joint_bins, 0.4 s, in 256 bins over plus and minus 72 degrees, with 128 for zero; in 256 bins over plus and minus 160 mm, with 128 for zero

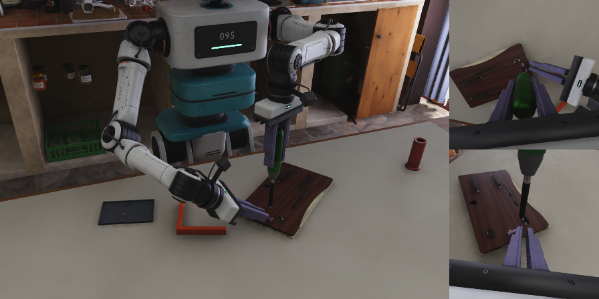R joints 40 25 -33 69 -90 78 -75, 536 -72 53, 0 80 -59, 100 0 0, 9. L joints 98 -2 -88 57 -84 95 80, 524 -40 215, 0 0 -100, 34 -94 0, 32. Torso joints 338. Base. Camera 1269 -531 774, -77 37 -52, 42 91 2

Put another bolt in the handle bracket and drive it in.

135 119 125 112 127 126 122 19 126 129 127 130 127 126 129 1 128 128 128 128
